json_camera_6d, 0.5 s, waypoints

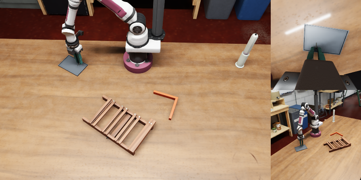R -326 -167 1389, 3 55 84, -87 -41 29, 13. Camera 1084, -3 -55 -84
{"arm": {"position": [-0.326, -0.167, 1.389], "rotation": [-0.499, 0.733, -0.463, -0.866, -0.405, 0.292], "gripper": 0.013}}

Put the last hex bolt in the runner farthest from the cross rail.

{"arm": {"position": [-0.325, -0.163, 1.394], "rotation": [-0.499, 0.732, -0.463, -0.866, -0.407, 0.291], "gripper": 0.013}}
